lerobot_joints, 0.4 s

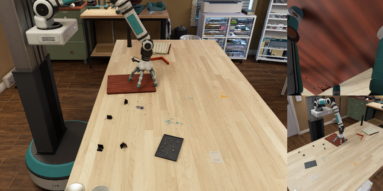R joints -2 65 85 0 36 -1, 612 17 782, -10 0 -99, 99 4 -10, 158, tips 0 -90 147, 112 -36 130, 53 73 146, -53 79 144, -112 -36 130. Torso joints 780. Base. Camera 637 -1382 1505, -2 86 -52, 100 2 0
{"j1.pos": -1.6, "j2.pos": 64.9, "j3.pos": 84.6, "j4.pos": 0.1, "j5.pos": 36.1, "j6.pos": -0.6, "grip.pos": 100, "thumb_x.pos": 0.0, "thumb_y.pos": -90.1, "thumb_z.pos": 146.5, "index_x.pos": 111.5, "index_y.pos": -36.3, "index_z.pos": 130.4, "middle_x.pos": 53.0, "middle_y.pos": 73.4, "middle_z.pos": 146.1, "ring_x.pos": -53.3, "ring_y.pos": 79.5, "ring_z.pos": 143.7, "little_x.pos": -111.5, "little_y.pos": -36.3, "little_z.pos": 130.4, "t1.pos": 780.0, "forward.pos": 0.0, "left.pos": 0.0, "turn_left.pos": 0.0}

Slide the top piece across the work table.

{"j1.pos": -0.7, "j2.pos": 63.3, "j3.pos": 87.4, "j4.pos": 0.4, "j5.pos": 35.5, "j6.pos": 2.1, "grip.pos": 95, "thumb_x.pos": 0.0, "thumb_y.pos": -89.8, "thumb_z.pos": 146.7, "index_x.pos": 112.6, "index_y.pos": -37.0, "index_z.pos": 129.2, "middle_x.pos": 52.1, "middle_y.pos": 72.3, "middle_z.pos": 146.7, "ring_x.pos": -52.2, "ring_y.pos": 65.3, "ring_z.pos": 149.1, "little_x.pos": -112.6, "little_y.pos": -37.0, "little_z.pos": 129.2, "t1.pos": 780.0, "forward.pos": -0.2, "left.pos": 0.1, "turn_left.pos": 0.0}
